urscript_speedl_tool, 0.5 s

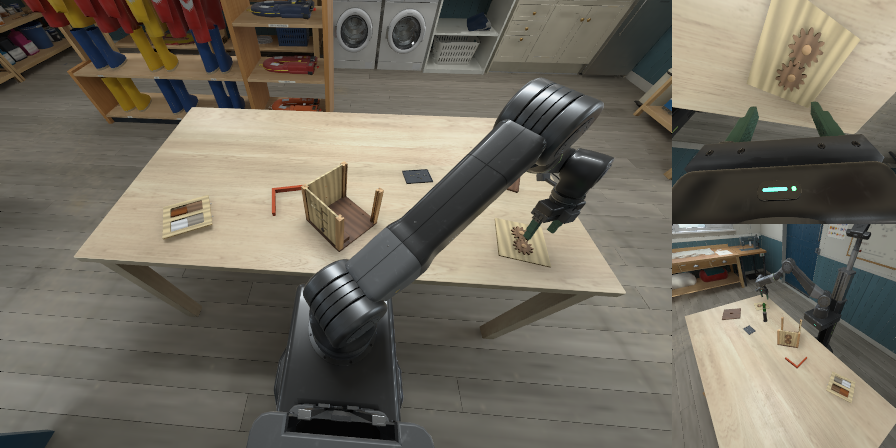R 626 626 431, 7 98 -17, 97 -2 26, 76. Base. Camera 742, 0 81 59, 100 0 0

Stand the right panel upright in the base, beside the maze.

speedl(in_tool([0.023, 0.032, 0.068, 0.09, 0.32, 0.49]), a=5)
rq_move(79)
set_base([0.000, 0.000, 0.000])
